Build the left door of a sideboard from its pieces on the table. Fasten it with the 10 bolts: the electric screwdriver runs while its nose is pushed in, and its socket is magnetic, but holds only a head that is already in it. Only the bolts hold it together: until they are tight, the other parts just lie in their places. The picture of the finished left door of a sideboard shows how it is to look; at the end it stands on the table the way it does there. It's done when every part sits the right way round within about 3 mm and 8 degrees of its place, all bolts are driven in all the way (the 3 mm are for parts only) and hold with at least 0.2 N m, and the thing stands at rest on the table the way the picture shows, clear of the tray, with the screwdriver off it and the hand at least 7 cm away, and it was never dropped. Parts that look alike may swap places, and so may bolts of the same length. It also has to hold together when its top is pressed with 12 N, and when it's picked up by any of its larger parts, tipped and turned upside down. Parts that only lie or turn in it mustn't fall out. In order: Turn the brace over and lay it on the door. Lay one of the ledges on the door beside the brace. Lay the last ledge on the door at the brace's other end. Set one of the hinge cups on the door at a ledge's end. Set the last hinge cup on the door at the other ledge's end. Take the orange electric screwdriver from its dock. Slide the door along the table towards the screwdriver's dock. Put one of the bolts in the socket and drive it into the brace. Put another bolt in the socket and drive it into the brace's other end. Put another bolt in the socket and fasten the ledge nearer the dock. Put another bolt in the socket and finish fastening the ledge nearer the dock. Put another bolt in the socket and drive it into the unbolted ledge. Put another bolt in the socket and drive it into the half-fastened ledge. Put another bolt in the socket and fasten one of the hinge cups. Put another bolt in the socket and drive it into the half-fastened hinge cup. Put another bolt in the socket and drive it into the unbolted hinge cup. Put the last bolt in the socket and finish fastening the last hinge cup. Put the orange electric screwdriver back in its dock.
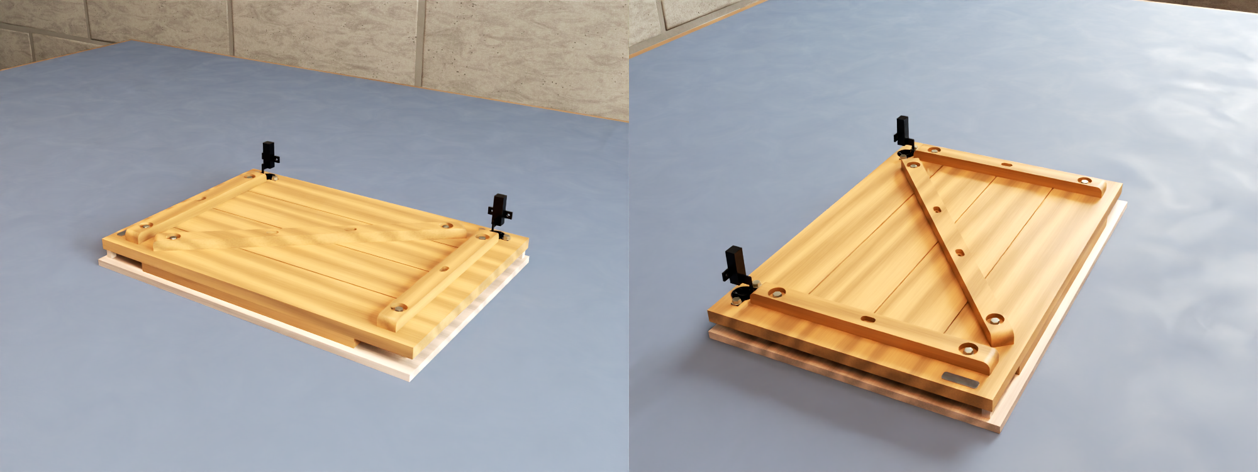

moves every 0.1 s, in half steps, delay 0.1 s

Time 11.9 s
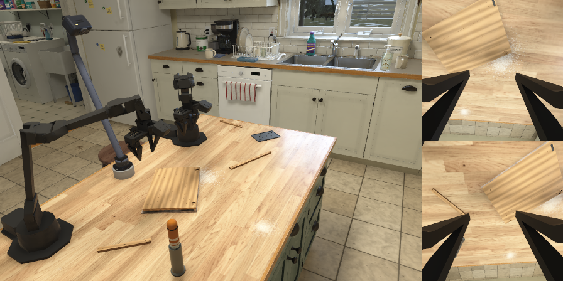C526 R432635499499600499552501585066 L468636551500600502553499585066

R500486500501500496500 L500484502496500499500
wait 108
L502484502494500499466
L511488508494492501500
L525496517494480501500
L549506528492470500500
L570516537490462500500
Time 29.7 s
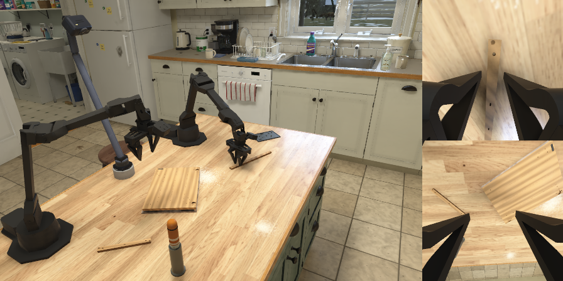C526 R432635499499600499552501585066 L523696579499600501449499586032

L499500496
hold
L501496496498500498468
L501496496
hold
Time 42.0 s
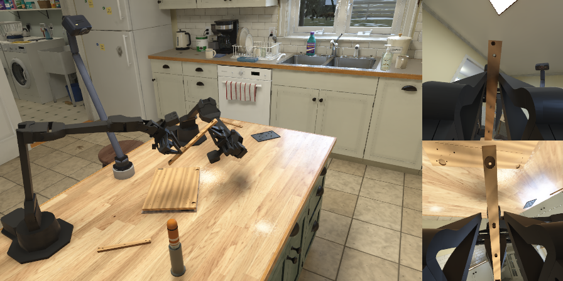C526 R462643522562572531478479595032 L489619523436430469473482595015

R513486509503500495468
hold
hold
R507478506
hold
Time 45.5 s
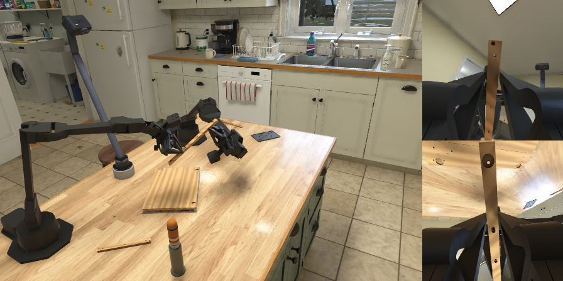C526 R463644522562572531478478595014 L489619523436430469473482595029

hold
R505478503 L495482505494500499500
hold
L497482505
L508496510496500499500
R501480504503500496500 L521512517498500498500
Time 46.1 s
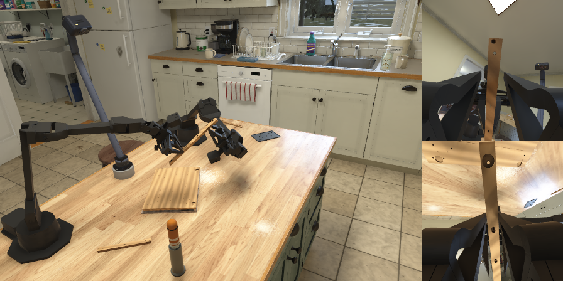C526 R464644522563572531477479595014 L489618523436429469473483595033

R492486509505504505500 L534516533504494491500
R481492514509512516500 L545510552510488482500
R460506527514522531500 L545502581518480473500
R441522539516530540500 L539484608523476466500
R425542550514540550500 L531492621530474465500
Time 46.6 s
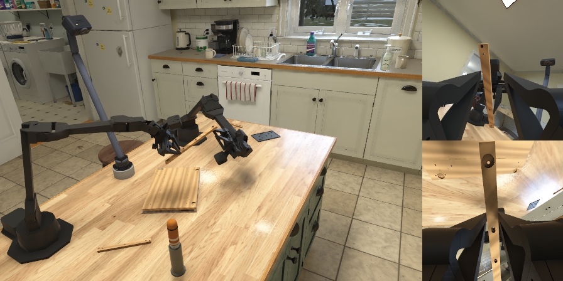C526 R460647524556578529490472595014 L496627530433439458465475590033

R415556558511548555500 L522508623535472466500
R414568562505556558500 L516520622537472469500
R420574561499560557500 L512522623539474471500
R427582559491564553500 L515524626538474473500
R434586554486566548500 L519524628538474473500
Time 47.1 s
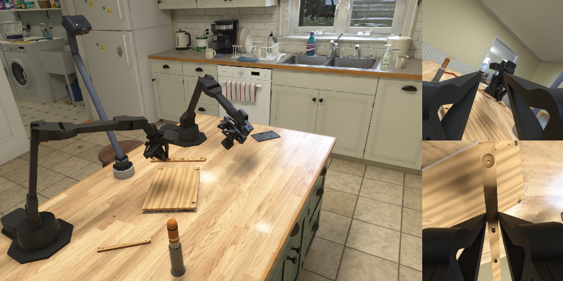C526 R441665536524596514546475586014 L502635556435471430442460571033

R448586546482562539500 L522524633538472473500
R466580536479554531500 L523524635538472473500
R485566523483540521500 L523524639540472475500
R502548511487526512500 L519528639541474480500
R515526499493514505500 L519530637542474482500
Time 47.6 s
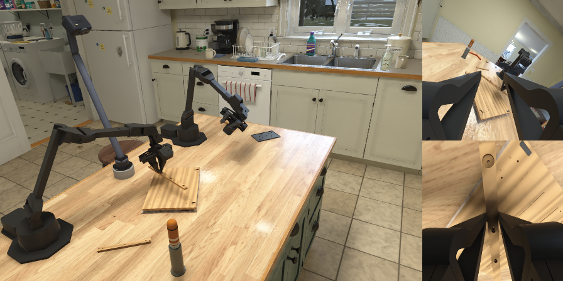C526 R432683542503600496577500564014 L507643584448503414424453545033

R520508490498508500500 L518532632542472482500
R517500487500506498500 L519534628543472480500
R515500489 L519536626545472481500
R509498496 L522536625544472483500
L521534627546472485500
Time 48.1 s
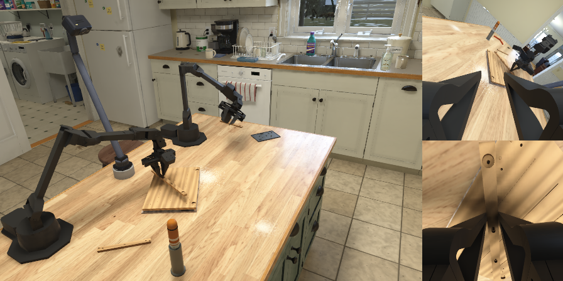C526 R434687540501600494579502561014 L511651610467535412413452514033

L521536629546474487500
R502494502 L520538631546474487500
L526538634546474487500
L532532635546474485500
L534530635548474487500
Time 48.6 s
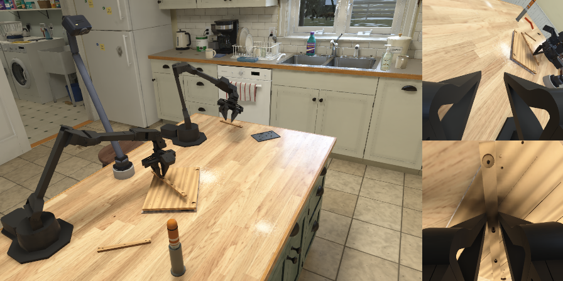C526 R434687540501600494579503561014 L516660636485562423411458483033

L535526638548474487500
L533528639547476491500
L530530643546478493500
L529532641546478495500
L529534641546478497500
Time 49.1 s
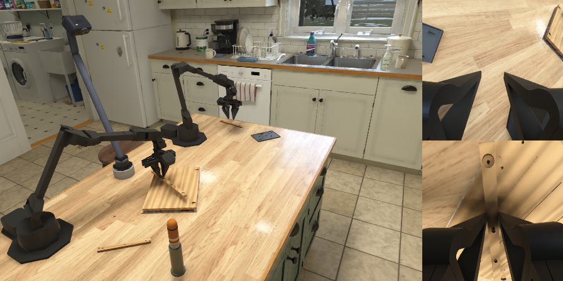C526 R434687540501600494579503561014 L521668664498584445414471458033

L527532640546480497500
L525530640543480499500
L529532641545482499500
L533536637545482501500
L533538627542484502500
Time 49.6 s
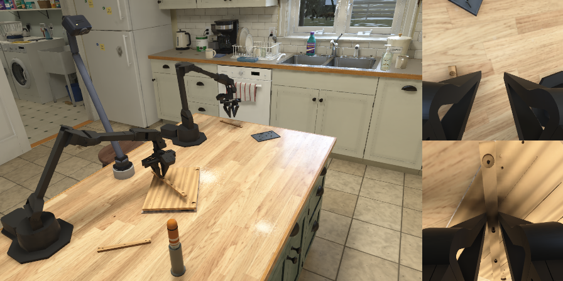C526 R434687540501600494579503561014 L524676691502596473422485440033

L528538614540486502500
R504490503 L523536597536486501500
L519532577533488501500
L513530546524492501500
L505526515516498503500
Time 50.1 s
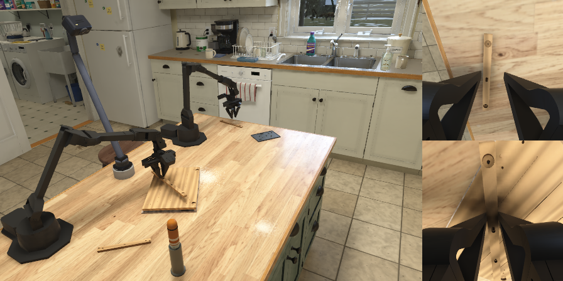C526 R434687540501600494579503561014 L527684707500600494428496430033

L503520496510502502500
hold
hold
hold
hold
hold
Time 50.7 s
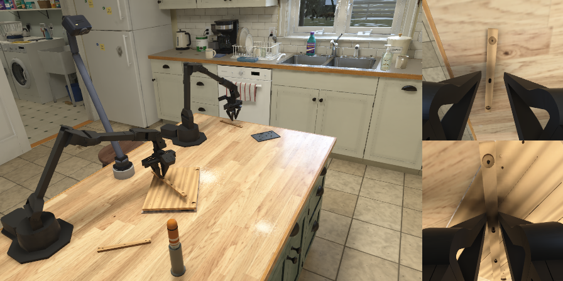C526 R434687540501600494579503561014 L527688708499600499428499430033

R504490503
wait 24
R507488506 L502500500
R513484509 L502504502
R518482512 L501510504500500498500
R522480513 L501516506
R522486513 L500520508
R522490513 L501522506
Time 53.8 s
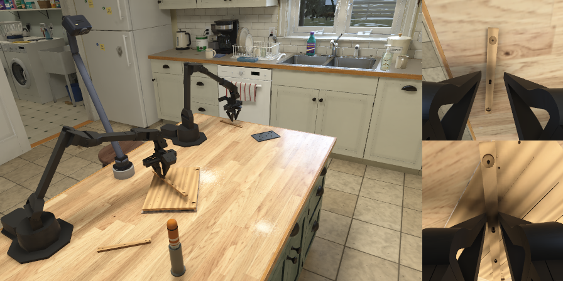C526 R435687541501600494580503561014 L527689708499600499428499431033

R520492510 L503522507
R518494510505500497500 L503522505
R515498507 L503520505
R509502504502500498500 L501518504
R506504501 L502516502
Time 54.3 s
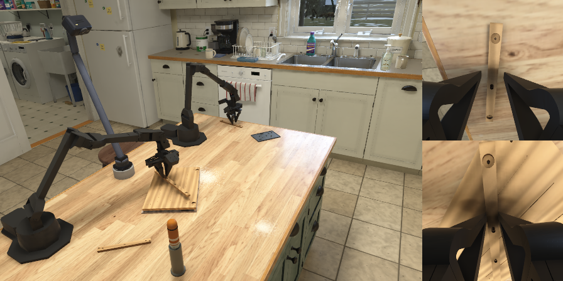C526 R437689542501600494579503561014 L528694709499600499428499431033

R505500503 L502512502
R505496503503498496506 L502506502500500498468
R506496501 L502502502
R506496499502500498500
R507496497500502498500
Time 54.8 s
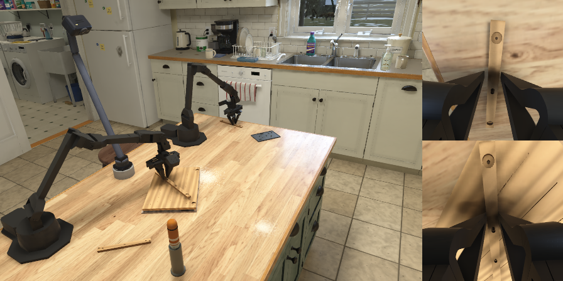C526 R438690542501600494579503561015 L528696709499600499428499431019

R504496499
R502496502502500498500
R499494506
R497496505504498501500
R501492506506498501500
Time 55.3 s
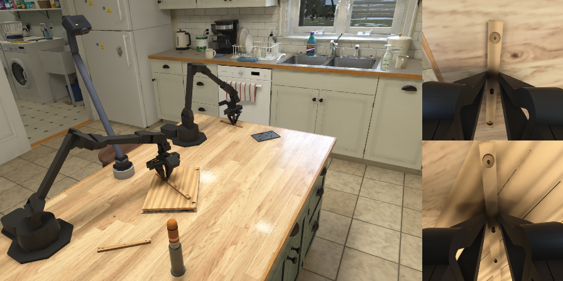C526 R438692542500600494580503560015 L528696709499600499428499431015

R505488507506498499500
R507488507506498499500
hold
R507488507504496499500
R509488508505496497500
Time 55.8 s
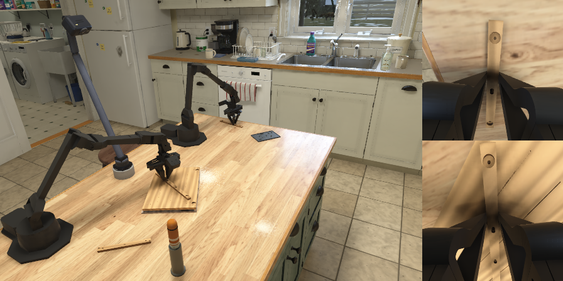C526 R438692542499600496579503561015 L528696709499600499428499431015

R508488510505496497500
R510488510505496497500
R510480510
R509470508505498495500
R507464507506500493500
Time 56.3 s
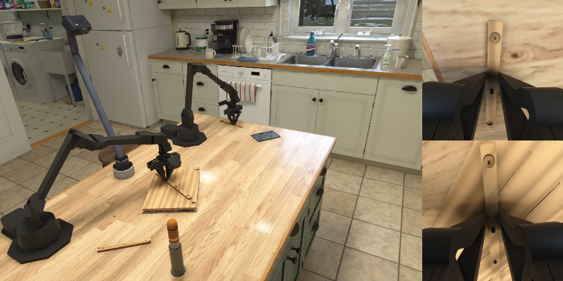C526 R438692542499600496578503562015 L528696709499600499428499431015

R505466505506502493500
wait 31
R505464505506502493514 L502496502
R505462507506500493512 L507474506501500496500
R506458509 L511448508503502495500
R506456509506498491500 L505436497503524495500
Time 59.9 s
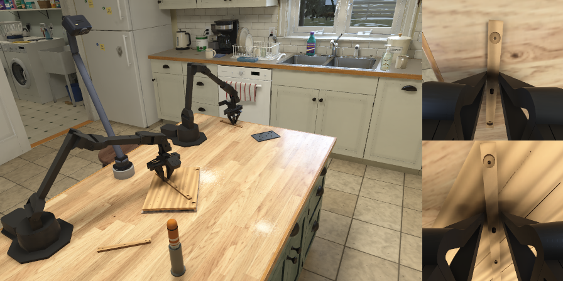C526 R438692542499600496579503562027 L528696709499600499428499431015

L496434479504550493500
L485448444503578495500
R507456507 L472462409501596496500
R509440508 L458470387500606498500
R509420506506502491500 L448476383500608498500
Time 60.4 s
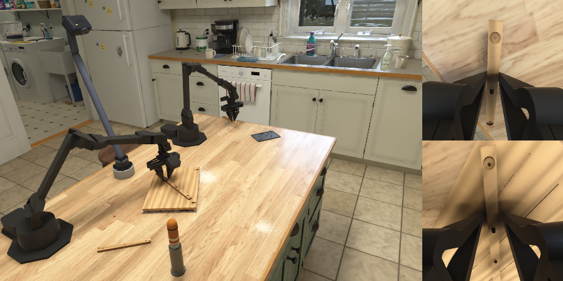C526 R438691543499600497578503562027 L524688699499600499405499470015

R504406489506518493500 L440480384500606498500
R499402463506538493505 L436482385500608498500
R494416427504558493500 L433484386500610498500
R489438394504570493500 L431484388498612498500
R486454377504576491500 L428482391498612498500
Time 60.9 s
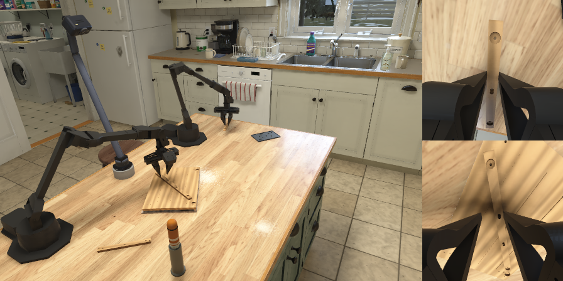C526 R436682536498600496590503543032 L512685675499600499412499548015

R486464369504576491500 L427482395498612498500
R484470368504576493500 L429482398498612498500
R484476366502574492500 L431484398498614500500
R480476365502574492500 L432486401498614500500
R478476365502576492500 L434488403498614500500
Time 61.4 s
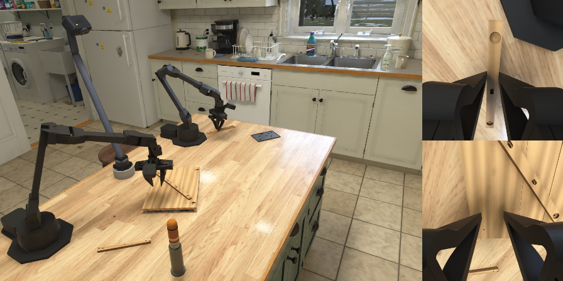C526 R432680509498600497599502489032 L498682654498600499476500597015

R478478365502576492500 L435492409498614500500
R480482365502576492500 L434496411498614502500
R480482367502576492500 L430496404499612506500
R480482369500576492500 L435490397499608506500
R479486373500576492500 L441488390499606506500
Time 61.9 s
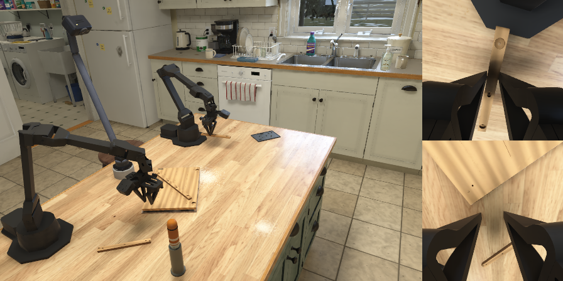C526 R428680482497600497579501438032 L488681635501600500559500581018

R480492378499576494500 L445484379495604503500
R484498387499572494500 L450482375492608500500
R488504400499566494500 L455484381492614498500
R493518425499556494500 L455486381492612498500
R496532450501548496500 L453488380494612499500
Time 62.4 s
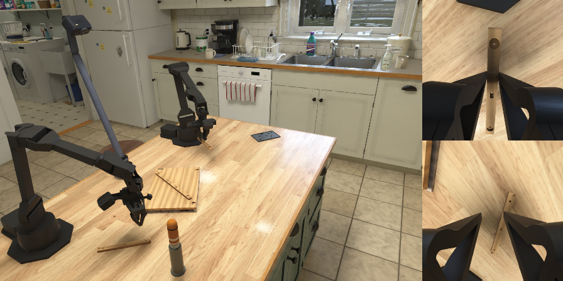C526 R424683458497600498537499407032 L477679614498600500599502514015

R499534475500534498500 L449488377494612501500
R500530490500520500500 L448490375494612501500
R501516496500510500500 L446488377494612501500
L441486380494612501500
R502500498 L438486383494612501500
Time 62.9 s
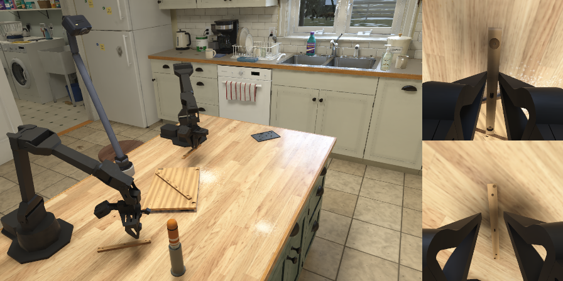C526 R423688454497600499518499402032 L467679591497600500577502436015

L440490386494612501500
L446500403496604501500
L454510425498592502500
L463516443496572501500
L472518456492550500500
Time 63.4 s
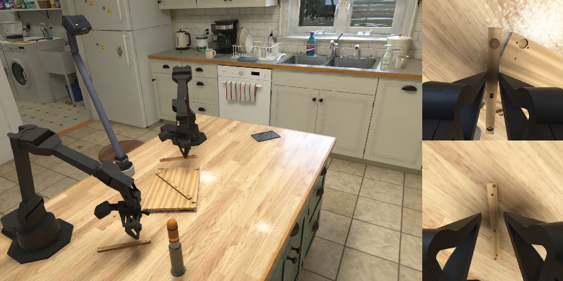C526 R423688454496600499518499402032 L456680572496600502511502401015

L479520473492528500500
L486520489494512501500
L490514498498504500500
hold
L496502501
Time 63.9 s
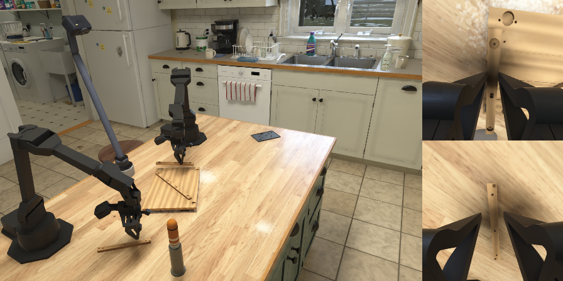C526 R423688454496600499518499402032 L453685569496600501494500400015

hold
hold
hold
hold
hold
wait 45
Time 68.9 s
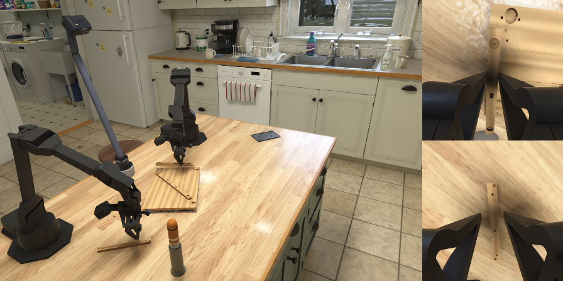C526 R423689454496600499518499402032 L453686570497600501494501400015

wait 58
R511494498499500496500 L500492490496500499500
R517492497499498494500 L500492482496502497500
R523496499498498491500 L501494476495502495500
R525502497 L502494470495504493500
R519512498499498494500 L502496470495504493500
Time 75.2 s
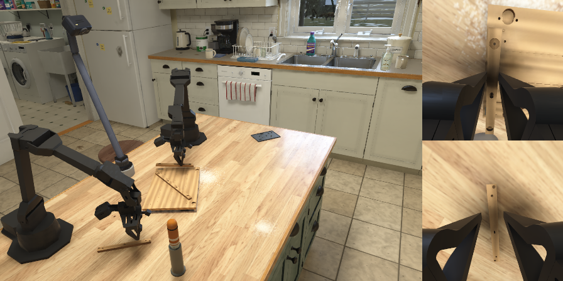C526 R424690453498600498518499402032 L453686568499600501493501400015

R511522498 L504498470495504493500
R506524499 L502504480
R502526500 L500506488
R502520500 L500506492496500499500
R502516500500500500500 L499506496498500500500
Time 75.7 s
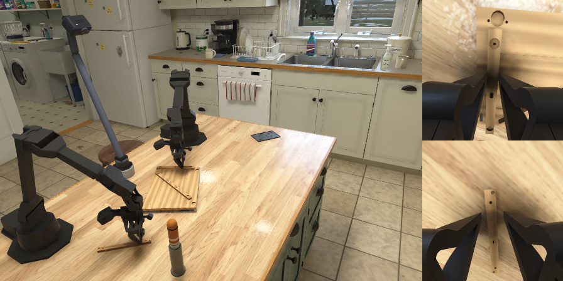C526 R425695453499600498519498402032 L454688566502600500491500400015

R504512501 L501506496
R504508501500500500468 L503504496498500500506
L505502497498498500500
L505502497
L506502499
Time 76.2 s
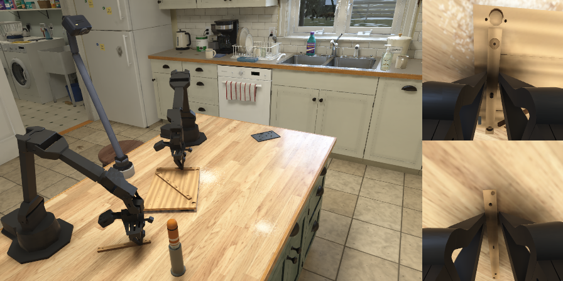C526 R425697453498600498519499402015 L454689565502600500492501400015

L507502497
L500502498
L496502499498502498500
L492502500499502496500
hold
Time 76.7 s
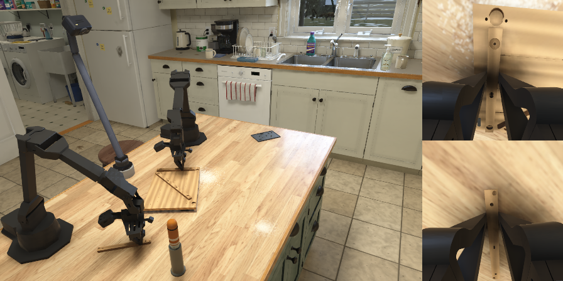C526 R425697453498600498519499402014 L454690565503600500492500400015

L494500499499502496500
L496500499499502496500
L496492499497504495500
L498484498495506497500
L498482500496508497500
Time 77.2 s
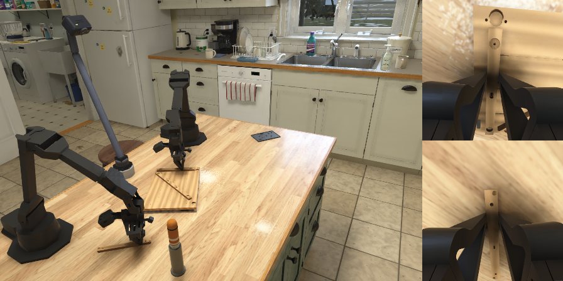C526 R425697453498600498519499402014 L454690565506600500491500400015

L498482502
L498484502496508499500
L498484502496506499500
L498490500498506500500
L496496497500504500500
L499498496500500500500
L499498496500498500500
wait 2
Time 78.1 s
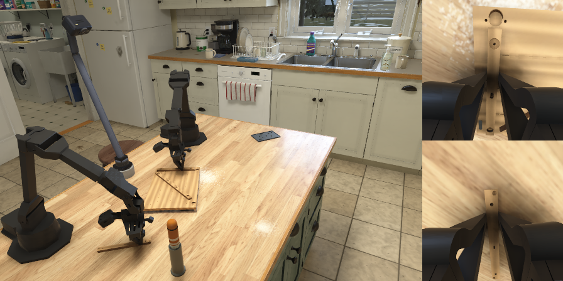C526 R425697453498600498519499402014 L454690566506600500490501401015

L499498496
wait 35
R506486501499498496500 L499496494498498502514
R513460498499498494500 L499494494498500502512
R516434503502490490500 L502490492
R521414519507466485500
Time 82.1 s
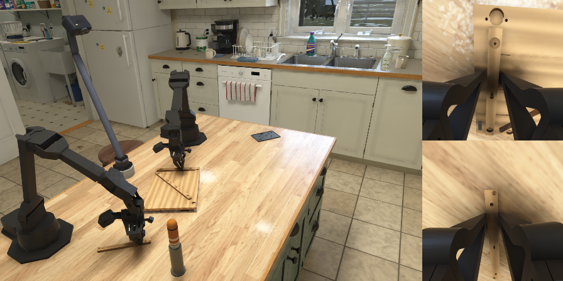C526 R425696453497600498519499402014 L454691566506600501490501400027

R526408544515442478500
R528414575520420473500
R529418606522406470500 L500480492494500501500
R531420629521400466500 L498456489492500500500
R533420639522400462500 L499426484489504504500
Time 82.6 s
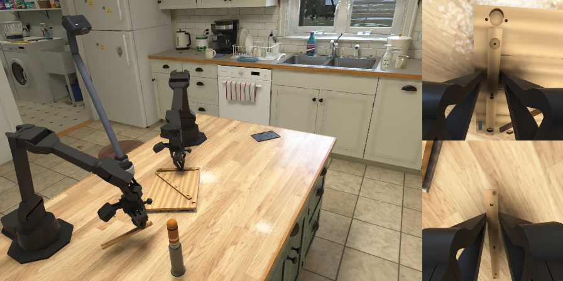C526 R427684465506599511565505424014 L454691566506600501490501401027

R536420642521400455500 L504396470481510514500
R540420643520400451500 L516378452472516527500
R543418641517402444500 L534368433464518536500
R541420641518404442500 L547362418455518540500
R539428641518406442500 L549356408447520538500
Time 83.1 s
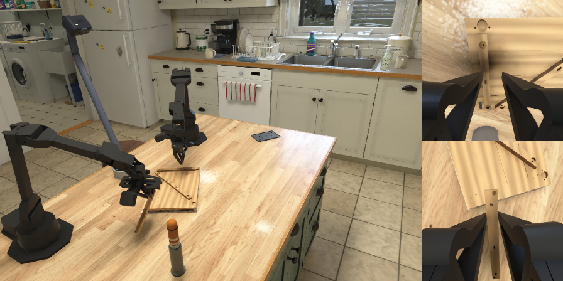C526 R433674494516593533599487489014 L457676560491599491480489403027

R537434638516408442500 L546362403442520535500
R539438641514410442500 L541380398439518530500
R538440636514416442500 L536402395438514524500
R532440625514424442500 L526428391439510518500
R524444605515436446500 L518452400444506513500
